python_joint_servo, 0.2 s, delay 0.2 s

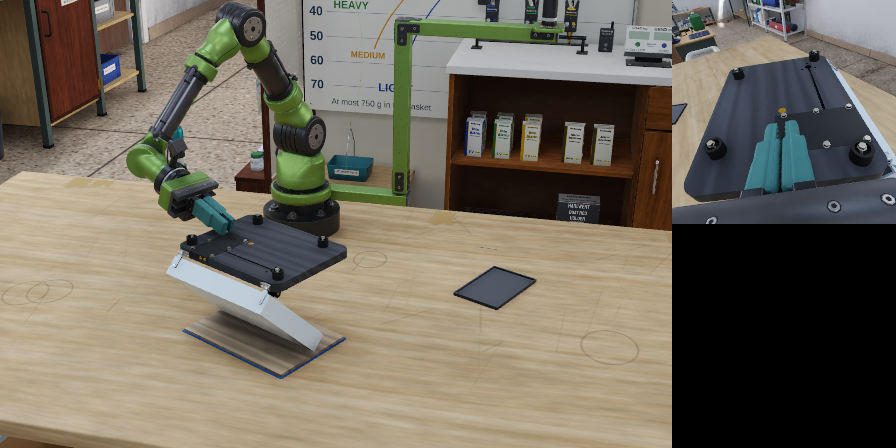R joints 19 28 -12 112 48 98 8, 431 -6 188, 42 85 -33, 90 -43 4, 6. Camera 1824 575 840, -88 -24 -40, -26 97 -1
arm.servo_j([0.334, 0.488, -0.214, 1.957, 0.840, 1.718, 0.135])
arm.gripper.move(0.006)

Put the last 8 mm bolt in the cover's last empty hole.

arm.servo_j([0.335, 0.490, -0.213, 1.957, 0.841, 1.718, 0.132])
arm.gripper.move(0.021)
